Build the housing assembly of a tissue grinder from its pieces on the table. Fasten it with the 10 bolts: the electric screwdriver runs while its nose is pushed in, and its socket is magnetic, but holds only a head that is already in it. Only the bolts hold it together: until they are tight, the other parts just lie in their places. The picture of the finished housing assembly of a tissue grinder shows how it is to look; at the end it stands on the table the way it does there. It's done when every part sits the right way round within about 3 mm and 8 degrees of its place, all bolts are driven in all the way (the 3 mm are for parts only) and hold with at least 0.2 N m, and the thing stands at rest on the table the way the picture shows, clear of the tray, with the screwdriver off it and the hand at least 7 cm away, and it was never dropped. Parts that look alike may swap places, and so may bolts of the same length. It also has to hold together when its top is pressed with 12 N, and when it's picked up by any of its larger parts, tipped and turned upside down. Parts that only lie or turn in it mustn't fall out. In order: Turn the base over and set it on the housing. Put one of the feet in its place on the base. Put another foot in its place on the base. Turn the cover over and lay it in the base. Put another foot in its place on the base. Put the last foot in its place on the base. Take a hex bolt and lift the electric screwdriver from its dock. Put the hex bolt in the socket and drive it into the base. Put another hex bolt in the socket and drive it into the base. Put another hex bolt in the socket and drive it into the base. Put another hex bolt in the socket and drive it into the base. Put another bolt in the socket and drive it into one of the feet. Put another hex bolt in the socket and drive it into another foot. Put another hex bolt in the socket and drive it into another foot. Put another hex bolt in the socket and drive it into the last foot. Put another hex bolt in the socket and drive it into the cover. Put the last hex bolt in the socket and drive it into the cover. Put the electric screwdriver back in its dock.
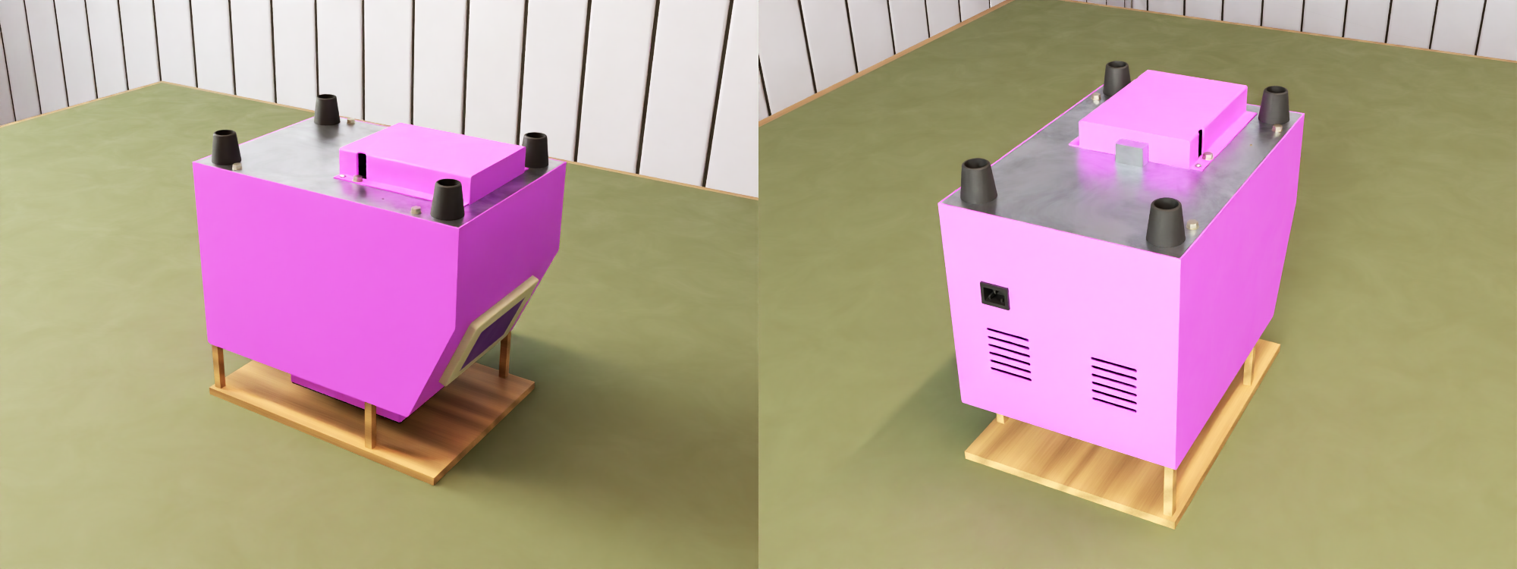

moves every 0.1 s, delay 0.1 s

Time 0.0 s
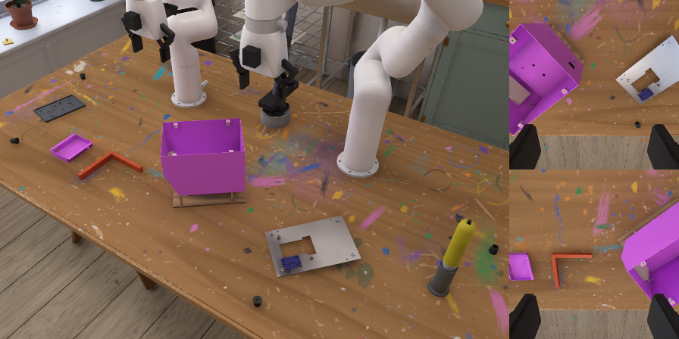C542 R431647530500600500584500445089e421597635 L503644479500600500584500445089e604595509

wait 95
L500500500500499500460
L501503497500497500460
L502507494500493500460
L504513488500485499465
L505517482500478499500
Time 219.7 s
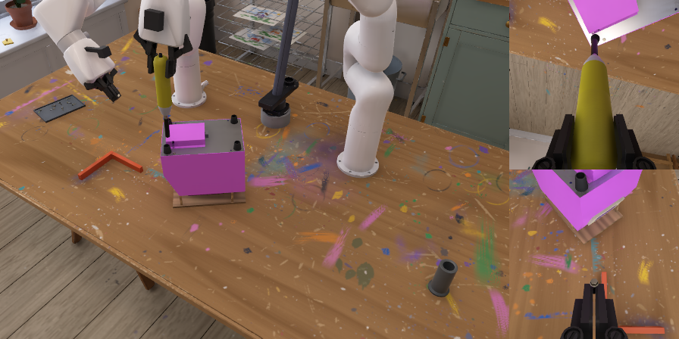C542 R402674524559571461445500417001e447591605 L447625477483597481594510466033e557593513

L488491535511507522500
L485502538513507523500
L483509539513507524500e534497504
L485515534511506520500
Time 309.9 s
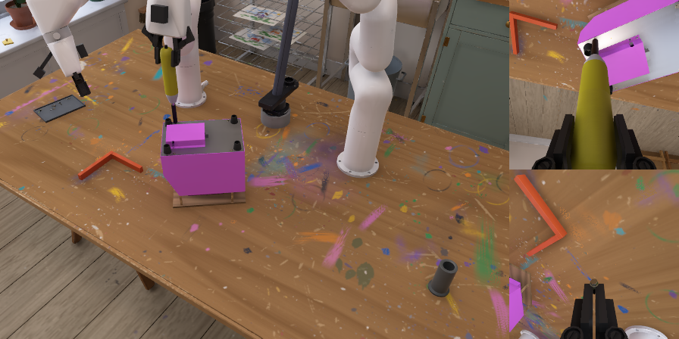C542 R371688552529593476460534585001e445590604 L445637507490596475595502469033e557593519

R517491482483464503500
R517490483482464504500 L500508501
R518490483482466504500
R520490482481465505500 L500508501
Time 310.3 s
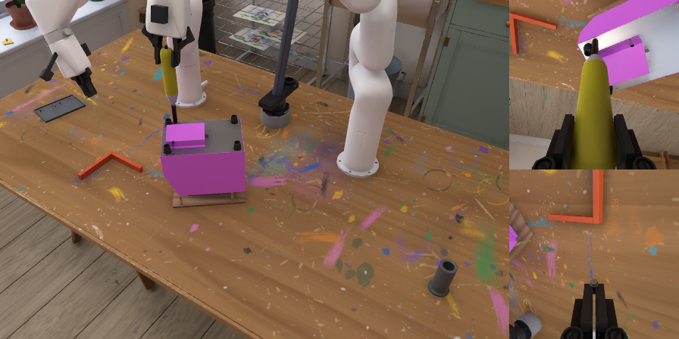C542 R379684544539587471421548538001e445590605 L445637507490596475595502469033e557593519

R520491483480466506500 L500509500
R519493485480467505500e503500499
R519492486479468505500
R520491484478468506500
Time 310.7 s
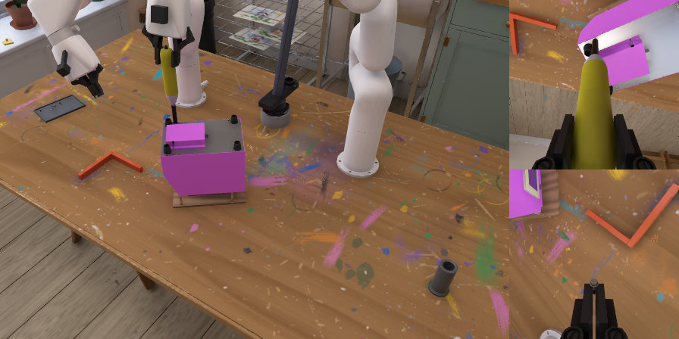C542 R386681538546583467411545488001e446590605 L445638507490596475595502469033e557593519

R519491484477469507500
R520492483476469507500
R521492482477471507500
R520493483479475506500
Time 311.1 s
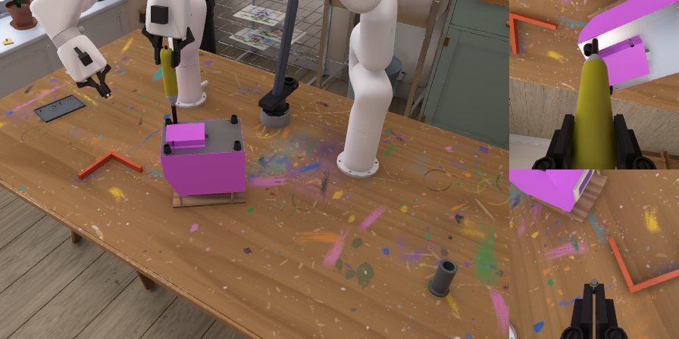C542 R395677531554576463425524439001e446590606 L445638507490596475595502469033e557593519

R518493486483480505500 L500508500
R514495489487485504500
R510496492492491503500
R506498495495495501500
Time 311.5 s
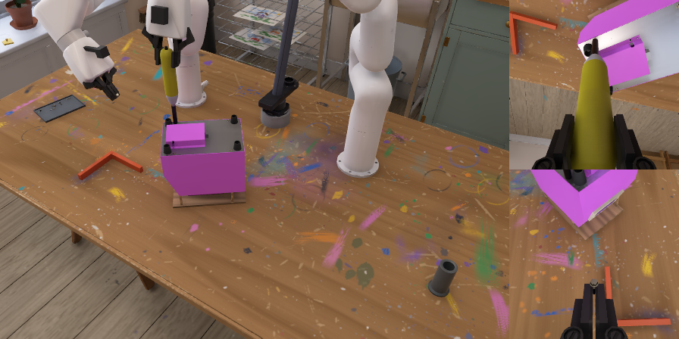C542 R401674526558572462443503418001e446590607 L445638507490596474595502469033e557593519

R502499498
hold
hold
hold
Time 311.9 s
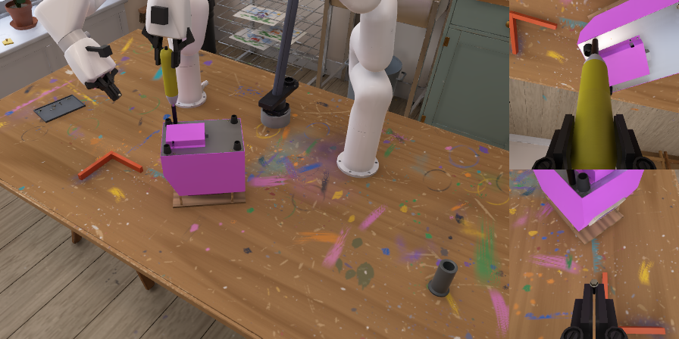C542 R403674525559571461445500416001e447590607 L445638507490596474595502469033e557593519

hold
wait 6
L500505500
L500503500
L500498500
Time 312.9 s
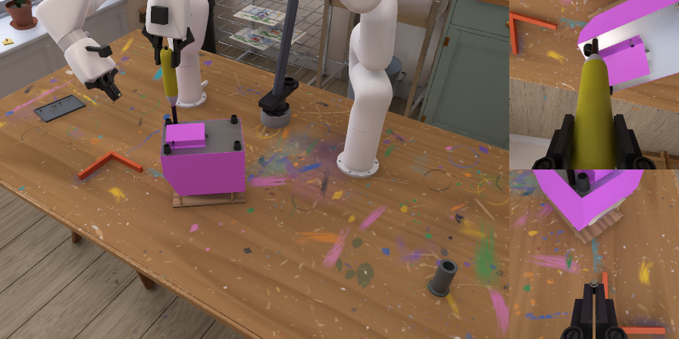C542 R402674525559571461445500417001e447590607 L445638507490596474595502469033e557593519

L500493500
L500487500
L501479500
L500474500501501502500
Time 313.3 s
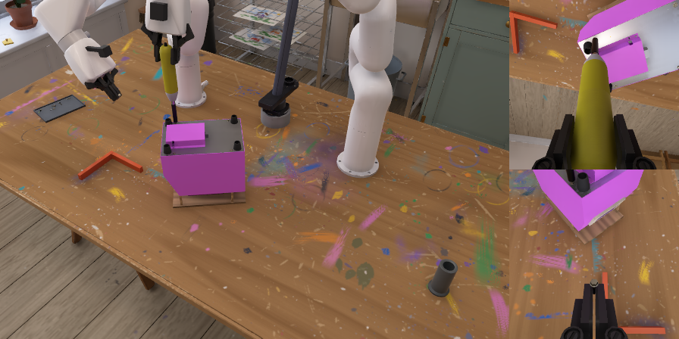C542 R402674525559571461445500417001e447590607 L445634506490596475595502469033e557593519

L500475499503502505500
L499476497505503510500
L497478495507504515500
L494486493510506519500
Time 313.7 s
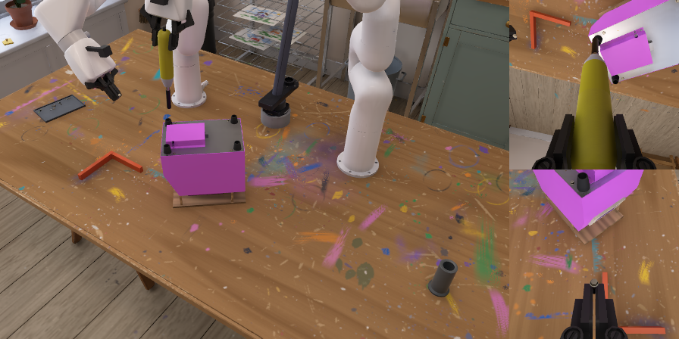C542 R402674525559571461445500417001e447590607 L445624506480596480593512466033e559592518

L491495492512507522500
L488503491513507524500e537496494
L486510493512507522500
L486514494511506519500
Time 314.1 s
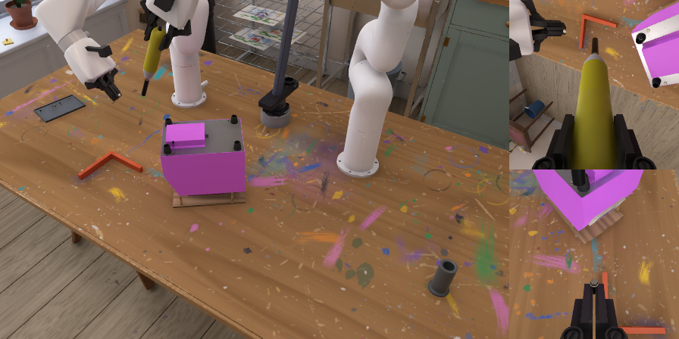C542 R402674525559571461445500417001e446590607 L441623503451587498581545462033e574590517

L488514496509504516500
L491511499506502511500
L495509500503501506500
L497503501501501503500
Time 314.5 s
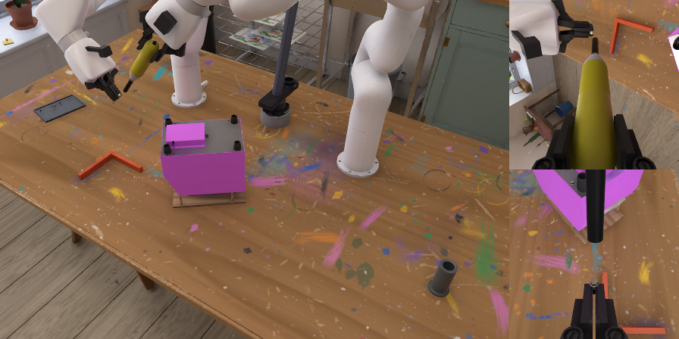C542 R402674525559571461445500417001e447590607 L436629502436576510569563464033e579590515

hold
L500500499
L501499500501500501500
hold
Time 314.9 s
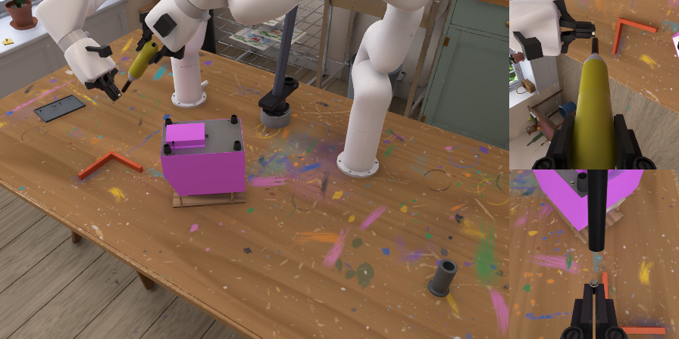C542 R402674525559571461445500417001e447590607 L436630502435575511568564464033e579590515

hold
L500498500500500501500
hold
L500499500
hold
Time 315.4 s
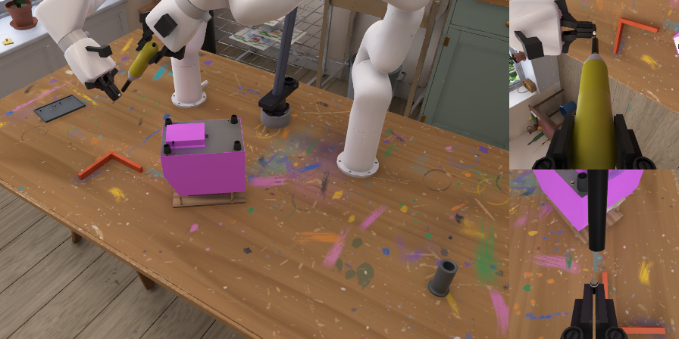C542 R402674525559571461445500417001e447590607 L436630502434574511567565464033e579590515

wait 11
R501500500
R502498499
R503496497
R504494495
R504492495
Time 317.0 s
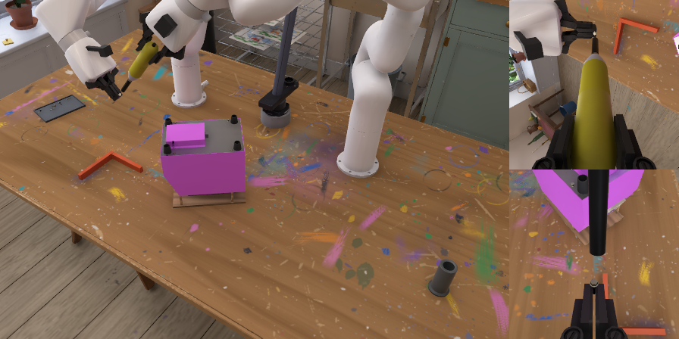C542 R403673525559571461445500417001e447590607 L436630502434574511567565464033e579590515

R505491496
R505491497
R505494498
R504495499
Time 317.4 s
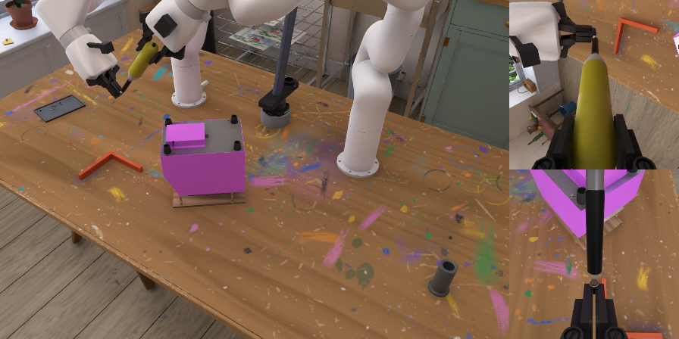C542 R405670523559571461445500417001e449591608 L436630502434574511567565464033e579590515

R503497499
R501497499
R501497499
R502497498
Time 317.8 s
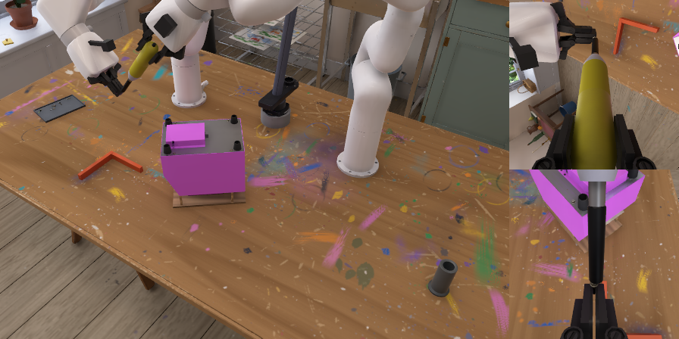C542 R406669522559571461445500417001e450591608 L436630502434575511567565464033e579590515

hold
R503499498
R503500498
R503500498500500500500 L499502502502498500500
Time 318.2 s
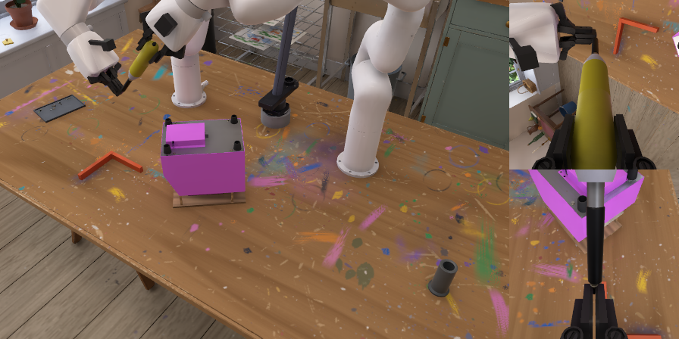C542 R407668522559571461445500417001e450591608 L436629501434575511567565464033e579590515

R502500499500500501500 L499501502504494498500
R502499500501499501500 L499501503506491497500
R502499500501499501500 L499501502508488495500
R501499500501500501500 L499502502510486495500
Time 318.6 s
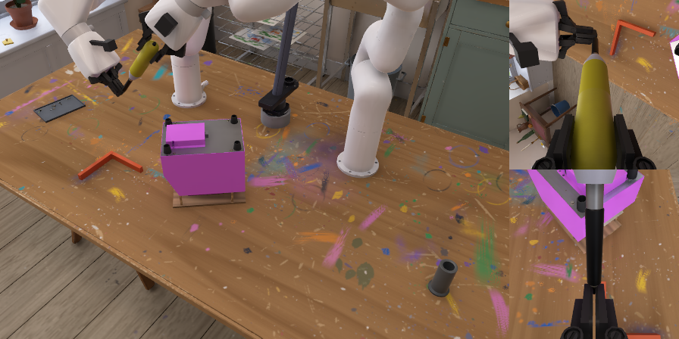C542 R407668522558572461445500417001e451591608 L436629502436577510572564472033e579590516

R501499499501500502500 L499501501511484494500
R501499499501500502500 L499501501511484494500
R502498499501499502500 L499500501511484493500
R501499499501500502500 L499501502510485494500
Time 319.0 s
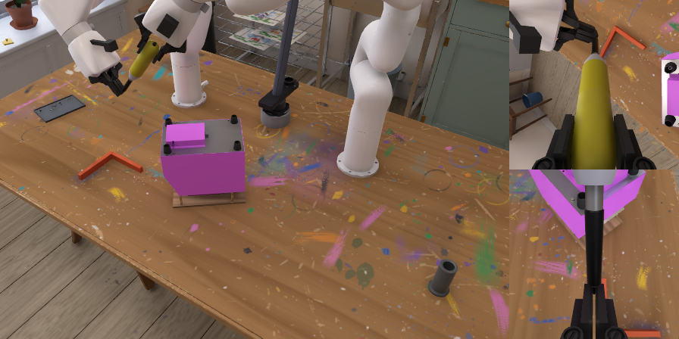C542 R407668522556574463445500417001e452591609 L436629502442581509581558497033e576590516

R501499499501500502500 L499501501510485494500
R501499499502500502500 L500501500511485494500
R500498500502499502500 L499500501511485494500
R500499500502499502500 L500501501511485494500
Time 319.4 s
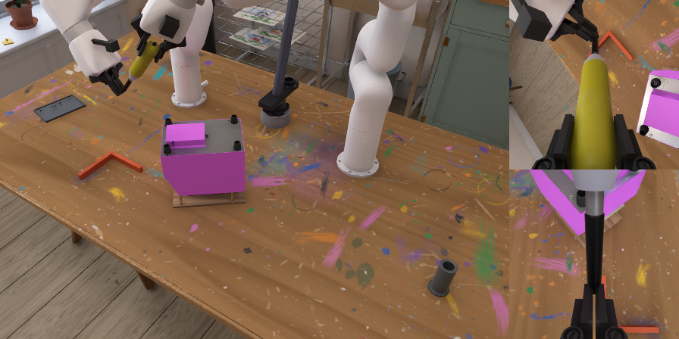C542 R407668522553577464444500417001e453591609 L436630502449585509584549523033e572590516

R500499500502500503500 L500500501511485494500
R500499499502500503500 L500500501510485493500
R499498499502500503500 L500500501510484493500
R499498499501500503500 L500501501511485493500
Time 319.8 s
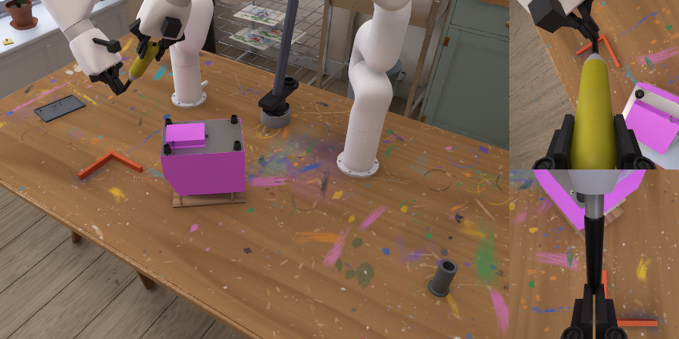C542 R407667522550580467445500416001e454592609 L437630502455589511581535547033e568591516

R500498499501500502500 L500501500511485493500
L499501501510486493500
R501499500500500500500 L499501502510485493500
L500501500511485493500
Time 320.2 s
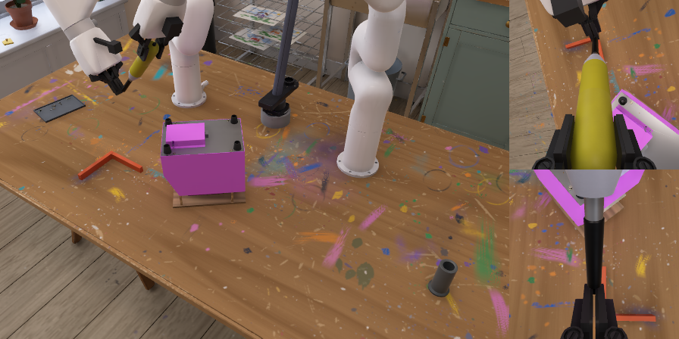C542 R407667521548582469445501416001e455592609 L437630502461591515571519568033e564591515

L500501501510486493500
L499502502509488494500
R500499500 L499501501506491496500
L499501500504495498500
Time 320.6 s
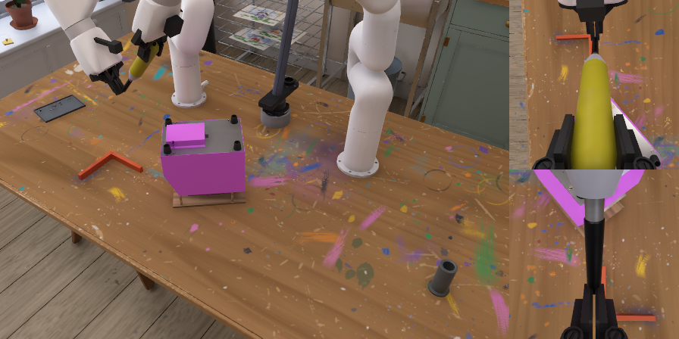C542 R407667521547582469445500416001e456592610 L437630502466592521555501583033e559593515

hold
hold
hold
L499501501500500500500
hold
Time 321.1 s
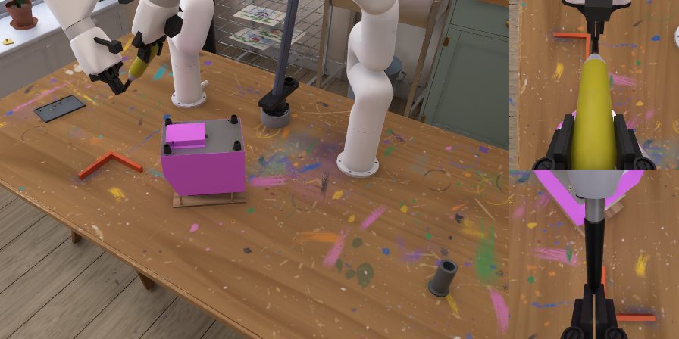C542 R407667521547582469445500416001e456592610 L437630502467592522553498585033e559593514

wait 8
R500500500
hold
L500501501499502501500
R500500500 L500501501496506503500
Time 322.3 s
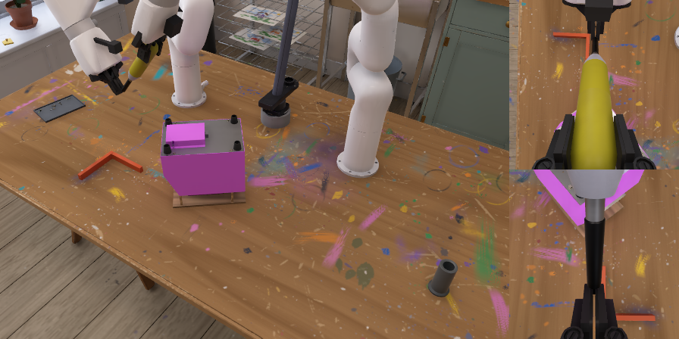C542 R407667521547582469445500416001e455592610 L436630502467592522552498585033e559593514

L500500501494509505500
L499500501492512506500
L500499500491514507500
L499499500490515507500
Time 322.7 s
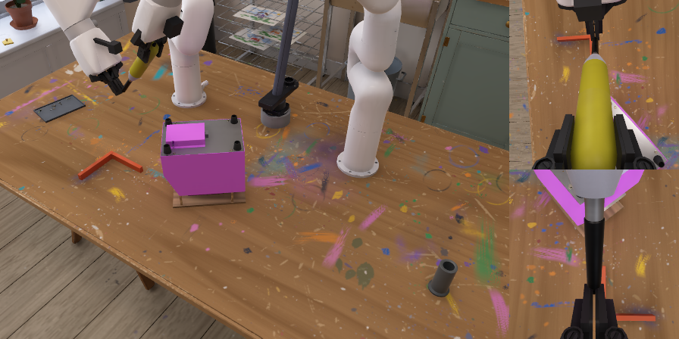C542 R407667521548582468445500416001e455592610 L436630502464591519562508578033e561592515

L500499500490515507500
L499500500490515507500
L500500500490515508500
L499500500490515508500
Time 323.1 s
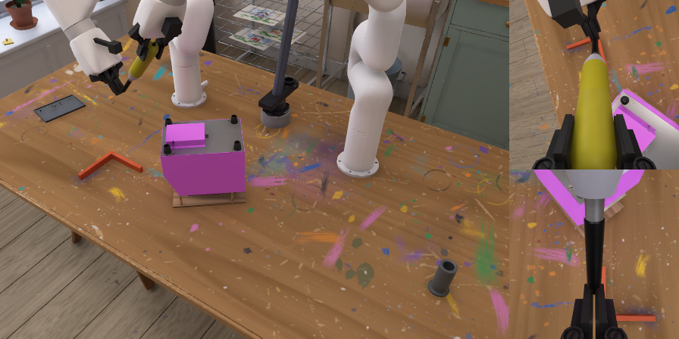C542 R407667521548582469445500416001e455592610 L436630502459590513575525561033e565591516

L500499500490515508500
L499499500490515507500
L500500500490515507500
L500500501490515508500
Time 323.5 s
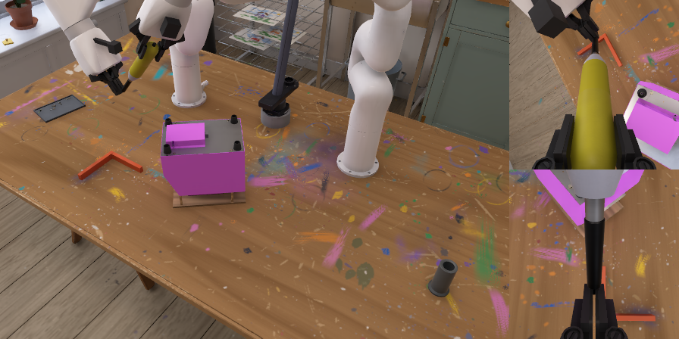C542 R407667521548582468445500416001e455592610 L436630502452587510583541539033e569591516

R500499500 L500500501490514508500
L500499501490514507500
L500499500490515507500
L500499500490515507500
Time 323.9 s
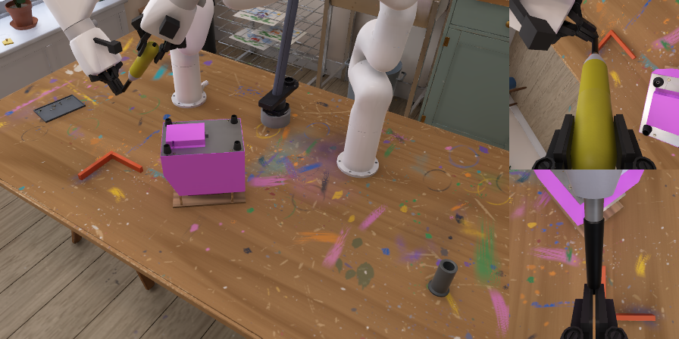C542 R407667522548582469445500416001e455592610 L436630502446584508584553514033e574590517

L500499500491515507500
L499499501490515507500
L500499500491515507500
L500499500491514507500
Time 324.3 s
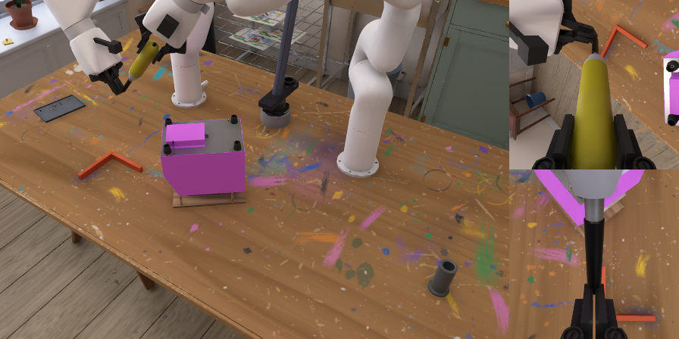C542 R407667522548582468445500416001e455592610 L436630502439579508578561488033e577590517

L500499500492513507500
L500499501494510505500
L500499501496506503500
hold
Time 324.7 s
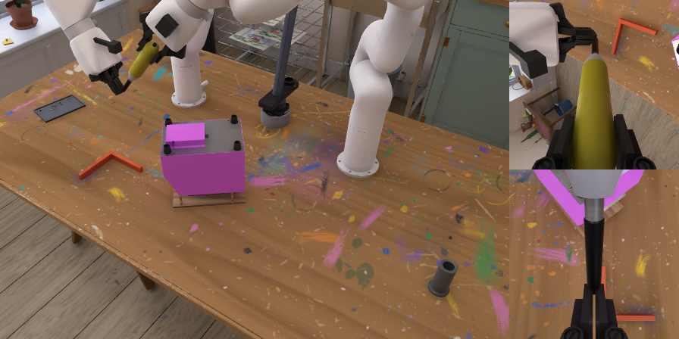C542 R407667522548582468445500416001e455592610 L436630502434575510569565467033e579590516

hold
hold
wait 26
R500501500500500500514
R500501500500500500504
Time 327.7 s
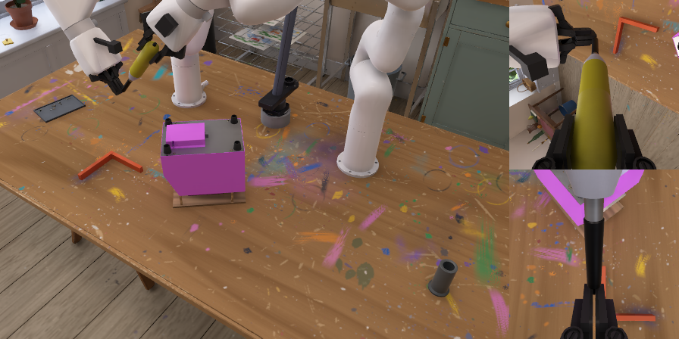C542 R407667522548582469445500416001e455592610 L436630502434574510567565464033e580590516

hold
R500501501 L501498500
R498503501 L501497498
R496506503 L503494498
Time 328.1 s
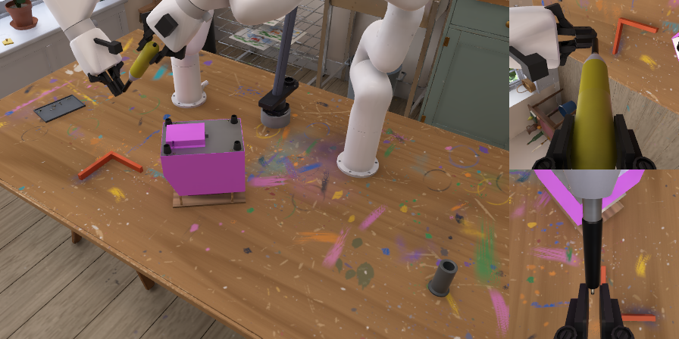C542 R407668522548582469445500416010e455592610 L436630502434575511568564464033e579590516

R493509504 L505491496
R489512507502503499500 L506486493500499499500
R485515511504507499500 L507485491499498496500
R481516516508512498500e497499494 L508482488498496492500
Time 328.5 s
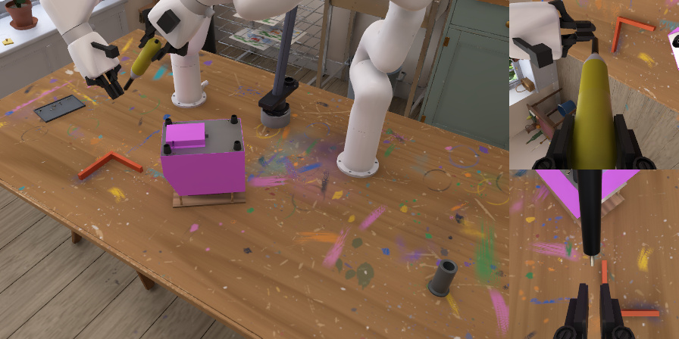C542 R403672524548582469443502418010e453591609 L438626500435576510569563465033e581590516

R479515519511517497500 L509482485497493488500
R477514522514523495500 L508483479495490484500
R474514525517529495500 L507485475494488481500
R472514526518531495500 L505492475493487480500
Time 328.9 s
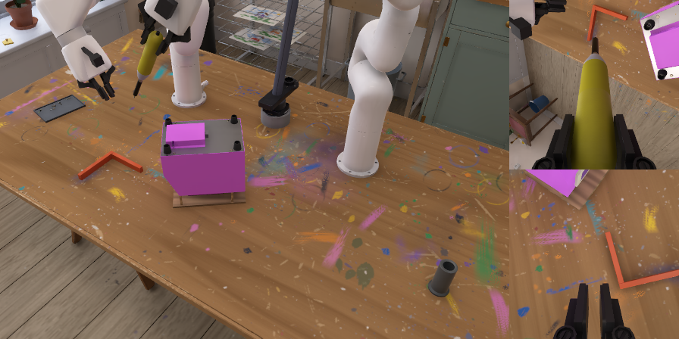C542 R393679533543585471420521443010e451591606 L442619492454589497586543471033e572590516

R470514527519533495500 L504499473492486480500
R469515529518534494500 L503507475491486480500
R471513528517534495500 L502510477492487482500
R470515530517535496500 L501513482493489485500
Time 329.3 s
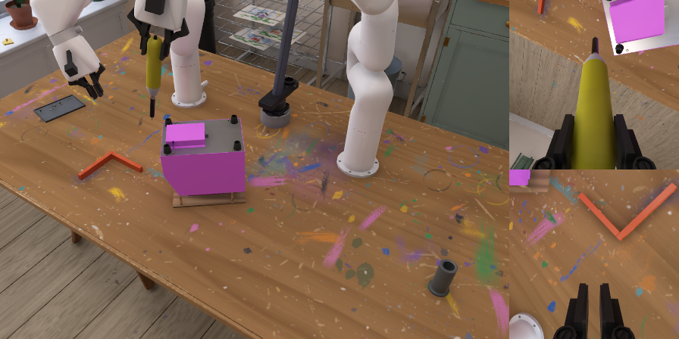C542 R382684543538589474407535487010e448591605 L444620482479596481597518484033e558593515

R471516528517534496500 L500514486494492488500
R471517529516535496500 L500512490496495492500
R472516527515535497500 L500509494498497495500
R471514528515535498500 L500504497
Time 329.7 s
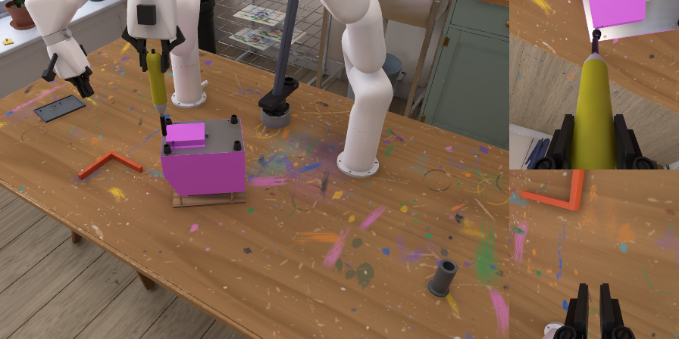C542 R370691555531592478417538541010e442590604 L444625477496596474600502493033e545598514

R473514529514535498500
R472514528513536499500
R473517528512537499500 L500499500
R473518527512536499500
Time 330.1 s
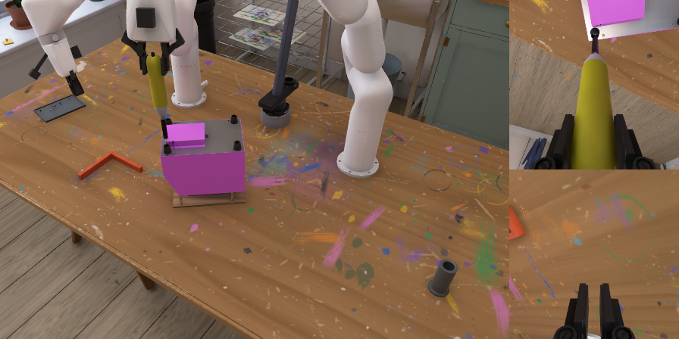C542 R358697567524595482451528583010e436590604 L444626476497596473600501494033e544598514

R472518527511536499500
R472519527510537500500
R474518526510537500500
R475518525509537501500
